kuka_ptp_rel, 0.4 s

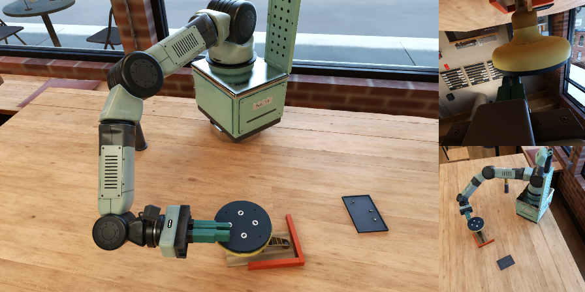R joints -16 89 33 57 41 88 46, 332 413 146, -81 59 -2, -59 -81 0, 6. Camera 496 680 667, -39 -63 -67, -83 55 -4

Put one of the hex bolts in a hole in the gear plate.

PTP_REL {A1 -0.16, A2 0.05, A3 -0.25, A4 -0.14, A5 -0.01, A6 -0.08, A7 0.60}
GRIP(3.5)
